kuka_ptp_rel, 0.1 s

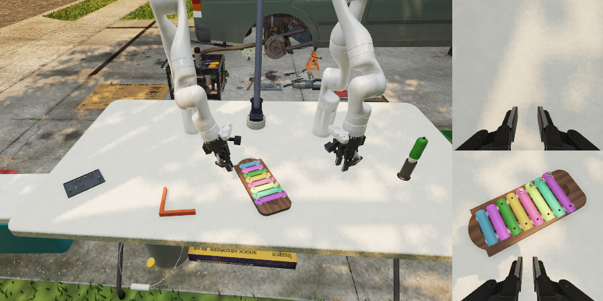R joints 9 31 -8 118 -37 29 102, 432 -110 95, 2 38 -92, 100 -7 -1, 15. L joints 23 26 30 120 -20 39 -95, 420 319 111, 0 0 -100, -91 -41 0, 30. Camera 1209 -29 790, -78 -9 -62, -9 100 -3

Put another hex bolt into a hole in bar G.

R: PTP_REL {A1 5.89, A2 -0.56, A3 6.47, A4 -0.17, A5 2.14, A6 1.12, A7 -4.56}
R: GRIP(14.6)
